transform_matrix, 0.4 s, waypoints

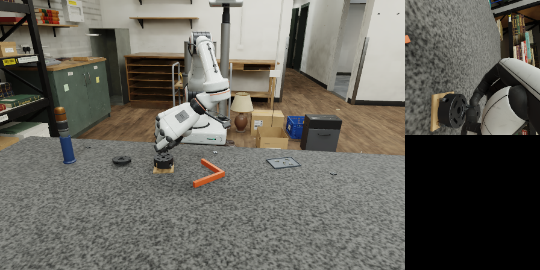R 664 -27 84, -36 -48 -80, 82 -57 -2, 0, tips 25 50 155, 26 80 158, 9 64 89, -14 61 79, -31 60 72. Base. Camera 1521 212 487, -92 -11 -36, -12 99 1
matrix: 0.448 0.819 -0.359 0.664 0.664 -0.573 -0.480 -0.027 -0.599 -0.023 -0.800 0.084; gripper: 0.000; thumb: 0.025 0.050 0.155; index: 0.026 0.080 0.158; middle: 0.009 0.064 0.089; ring: -0.014 0.061 0.079; little: -0.031 0.060 0.072
base: 0.000 0.000 0.000

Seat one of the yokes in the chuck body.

matrix: 0.439 0.813 -0.382 0.664 0.642 -0.581 -0.501 -0.027 -0.629 -0.025 -0.777 0.083; thumb: 0.026 0.057 0.152; index: 0.027 0.073 0.154; ring: -0.015 0.062 0.079
